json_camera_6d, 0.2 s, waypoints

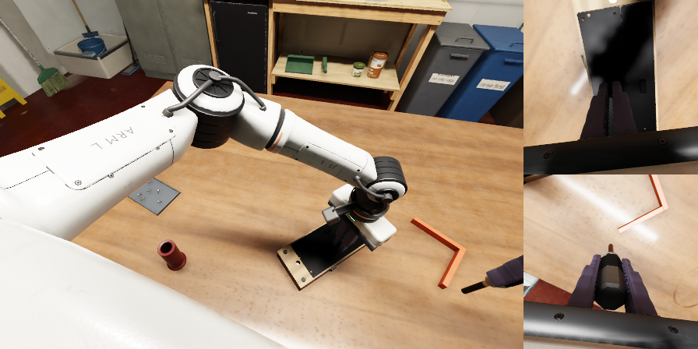R 413 168 385, 0 64 77, 99 -10 9, 30. L 199 175 581, 0 64 76, -51 -66 55, 7. Base. Head 23 50. Camera 598, 0 -64 -77
{"right": {"position": [0.413, 0.168, 0.385], "rotation": [-0.135, -0.760, 0.635, 0.991, -0.105, 0.086], "gripper": 0.030}, "left": {"position": [0.199, 0.175, 0.581], "rotation": [-0.861, 0.387, -0.331, -0.509, -0.660, 0.553], "gripper": 0.007}, "base": [0.000, 0.000, 0.000], "head": [0.397, 0.874]}

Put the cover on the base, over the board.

{"right": {"position": [0.413, 0.167, 0.384], "rotation": [-0.135, -0.760, 0.635, 0.991, -0.105, 0.085], "gripper": 0.020}, "left": {"position": [0.199, 0.176, 0.584], "rotation": [-0.861, 0.386, -0.331, -0.509, -0.660, 0.553], "gripper": 0.022}, "base": [0.000, 0.000, 0.000], "head": [0.396, 0.874]}
